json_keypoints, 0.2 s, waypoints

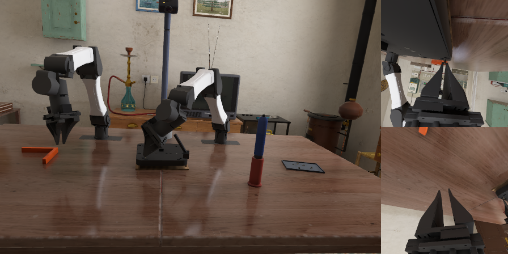R 469 -343 105, 22 18 -96, -68 74 -1, 18. L 441 -57 60, -18 -74 -64, 97 -23 0, 6. Camera 1360 -9 386, -97 11 -23, 10 99 7
{"right": {"points": [442.9, -365.0, 220.1, 482.0, -357.0, 105.3, 456.2, -329.0, 104.8]}, "left": {"points": [463.1, 32.4, 137.1, 454.3, -60.0, 59.9, 428.6, -53.9, 60.0]}}

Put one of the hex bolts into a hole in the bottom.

{"right": {"points": [442.7, -365.0, 220.1, 481.9, -357.1, 105.3, 456.1, -329.1, 104.8]}, "left": {"points": [464.4, 33.7, 137.1, 455.1, -58.5, 59.9, 430.7, -52.7, 60.0]}}
